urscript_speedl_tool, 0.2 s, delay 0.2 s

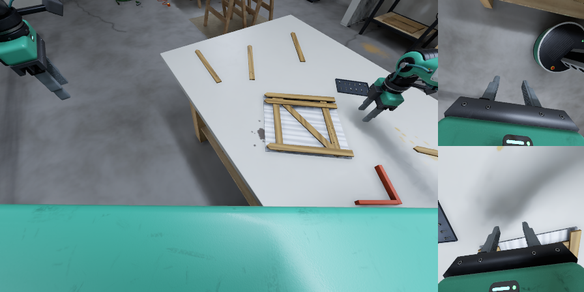R 569 507 459, -1 100 0, -17 0 -99, 50. L -385 284 343, 0 100 1, 49 1 -87, 50. Base. Camera 565, 0 85 52, 100 0 0

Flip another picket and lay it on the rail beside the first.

speedl(in_tool([0.224, 0.071, -0.005, 0.00, 0.01, 0.07]), a=5) # right
rq_move(138) # right
speedl(in_tool([0.000, 0.000, 0.000, 0.00, 0.00, 0.00]), a=5) # left
rq_move(139) # left
set_base([0.000, 0.000, 0.00])
